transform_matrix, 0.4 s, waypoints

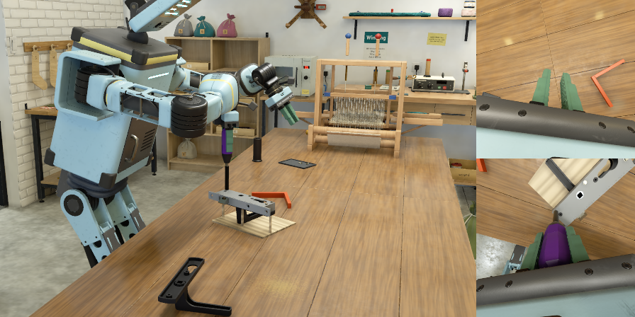R 381 -27 244, 1 1 -100, 50 -87 0, 34. L 538 351 275, 57 0 -82, -41 -87 -29, 17. Base. Camera 831 -1681 637, -24 94 -24, 97 24 1
right matrix: 0.867 0.499 0.014 0.381 0.498 -0.867 0.007 -0.027 0.015 0.001 -1.000 0.244; gripper: 0.034
left matrix: 0.711 -0.410 0.571 0.538 -0.502 -0.865 0.004 0.351 0.492 -0.289 -0.821 0.275; gripper: 0.017
base: 0.000 0.000 0.000

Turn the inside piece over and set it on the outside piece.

right matrix: 0.866 0.499 0.010 0.383 0.499 -0.866 0.000 -0.030 0.009 0.005 -1.000 0.255; gripper: 0.000
left matrix: 0.759 -0.373 0.534 0.556 -0.443 -0.897 0.003 0.312 0.478 -0.239 -0.845 0.276; gripper: 0.054
